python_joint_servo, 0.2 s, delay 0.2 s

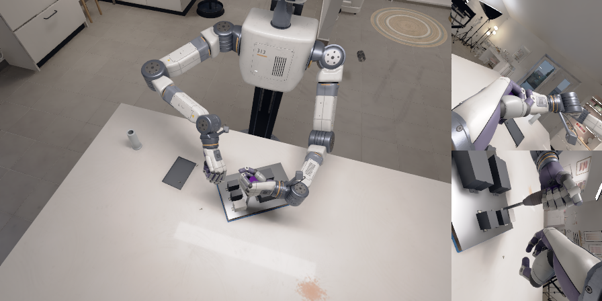R joints 79 39 -88 104 46 -54 5, 622 -102 904, 44 -28 -85, 49 87 -3, 4, tips 18 34 106, 18 61 108, 7 44 74, -10 40 66, -21 39 59. L joints 38 13 -21 69 119 -66 0, 590 4 994, -48 -87 4, -86 46 -23, 0, tips 37 -65 102, 20 -36 70, 5 -34 71, -9 -29 69, -21 -28 68. Torso joints 653. Base. Camera 1045 81 1784, -54 -16 -83, -30 95 2
right.servo_j([1.378, 0.685, -1.541, 1.813, 0.796, -0.942, 0.095])
right.gripper.move(0.004)
right.move_thumb(0.018, 0.034, 0.106)
right.move_index(0.018, 0.061, 0.108)
right.move_middle(0.007, 0.044, 0.074)
right.move_ring(-0.010, 0.040, 0.066)
right.move_little(-0.021, 0.039, 0.059)
left.servo_j([0.660, 0.228, -0.372, 1.213, 2.074, -1.153, -0.008])
left.gripper.move(0.000)
left.move_thumb(0.037, -0.065, 0.102)
left.move_index(0.020, -0.036, 0.070)
left.move_middle(0.005, -0.034, 0.071)
left.move_ring(-0.009, -0.029, 0.069)
left.move_little(-0.021, -0.028, 0.068)
torso.move(0.653)
base.move(0.000, 0.000, 0.000)

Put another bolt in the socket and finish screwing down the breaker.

right.servo_j([1.378, 0.684, -1.542, 1.810, 0.797, -0.942, 0.094])
right.gripper.move(0.003)
right.move_thumb(0.018, 0.033, 0.107)
left.servo_j([0.657, 0.225, -0.371, 1.203, 2.075, -1.157, -0.017])
left.move_thumb(0.034, -0.070, 0.099)
left.move_index(0.022, -0.043, 0.055)
left.move_middle(0.005, -0.042, 0.056)
left.move_ring(-0.010, -0.042, 0.050)
left.move_little(-0.022, -0.040, 0.047)
